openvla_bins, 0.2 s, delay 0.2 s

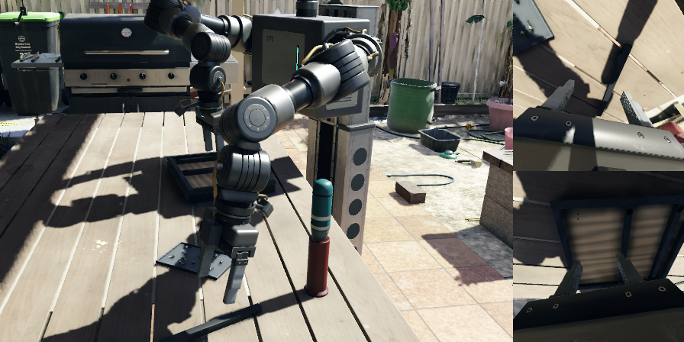R -118 -57 1395, 5 90 43, -51 -34 79, 62. L -70 194 860, -23 95 22, 55 31 -78, 85. Base. Camera 543, 2 -94 -34

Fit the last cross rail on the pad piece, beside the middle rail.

128 128 128 128 128 128 144 128 128 128 128 128 128 197 128 128 128
